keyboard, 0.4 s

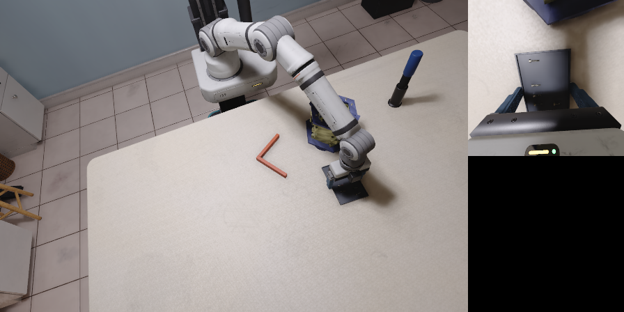R 216 920 422, 0 100 0, 96 0 27, 96. Base. Camera 937, -15 85 51, 98 17 0

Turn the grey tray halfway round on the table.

> f5 x14
